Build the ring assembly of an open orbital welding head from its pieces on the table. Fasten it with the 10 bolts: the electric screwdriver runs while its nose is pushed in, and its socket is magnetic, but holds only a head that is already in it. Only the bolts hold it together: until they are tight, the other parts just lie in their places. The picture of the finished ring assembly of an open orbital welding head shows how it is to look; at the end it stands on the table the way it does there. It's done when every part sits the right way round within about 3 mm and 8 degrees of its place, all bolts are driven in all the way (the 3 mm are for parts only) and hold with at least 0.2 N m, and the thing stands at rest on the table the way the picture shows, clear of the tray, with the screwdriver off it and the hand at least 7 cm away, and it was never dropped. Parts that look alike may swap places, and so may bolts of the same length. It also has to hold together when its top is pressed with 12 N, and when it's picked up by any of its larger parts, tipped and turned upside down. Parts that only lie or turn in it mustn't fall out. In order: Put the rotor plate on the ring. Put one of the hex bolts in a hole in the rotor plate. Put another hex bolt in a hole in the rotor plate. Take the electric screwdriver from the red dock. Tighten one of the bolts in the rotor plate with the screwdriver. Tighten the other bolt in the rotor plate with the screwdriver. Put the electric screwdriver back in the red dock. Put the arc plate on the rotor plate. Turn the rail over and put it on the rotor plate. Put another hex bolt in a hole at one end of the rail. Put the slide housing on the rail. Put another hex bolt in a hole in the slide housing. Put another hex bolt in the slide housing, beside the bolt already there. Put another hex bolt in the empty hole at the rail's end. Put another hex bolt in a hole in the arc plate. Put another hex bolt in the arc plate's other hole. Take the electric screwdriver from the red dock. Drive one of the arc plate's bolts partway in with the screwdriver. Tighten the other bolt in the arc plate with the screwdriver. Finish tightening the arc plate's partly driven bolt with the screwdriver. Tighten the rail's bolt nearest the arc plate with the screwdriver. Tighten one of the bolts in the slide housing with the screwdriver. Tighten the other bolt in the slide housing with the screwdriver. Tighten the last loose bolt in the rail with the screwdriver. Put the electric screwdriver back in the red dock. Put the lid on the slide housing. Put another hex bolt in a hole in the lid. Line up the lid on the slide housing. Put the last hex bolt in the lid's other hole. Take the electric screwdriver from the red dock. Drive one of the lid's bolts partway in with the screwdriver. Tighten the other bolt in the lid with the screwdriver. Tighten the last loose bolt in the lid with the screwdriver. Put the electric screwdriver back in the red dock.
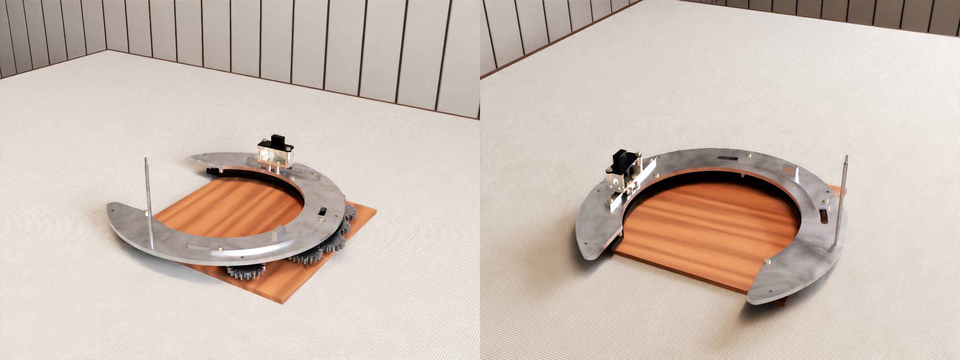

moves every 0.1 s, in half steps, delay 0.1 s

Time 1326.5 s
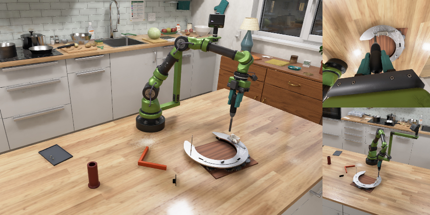C525 R590630544487599491560500420030e528564583

R500520500
R500512500
hold
hold
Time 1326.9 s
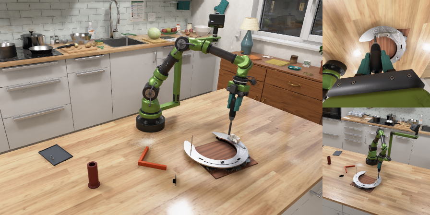C525 R590634544487599491560500420030e528564583

hold
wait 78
R502502500
R504506500
R502506500
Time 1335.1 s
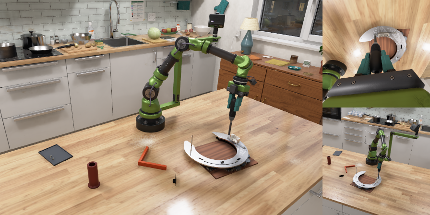C525 R590634544487599491560500420030e528564583

R500506500
R500506500
R500508500
R500510500
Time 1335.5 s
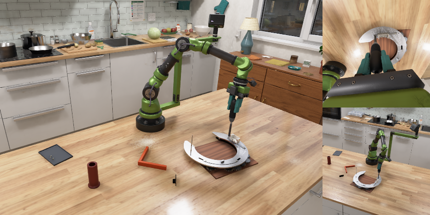C525 R591636544487599491560500420030e529564583

R500512500
R500512500
R500512500
R500510500
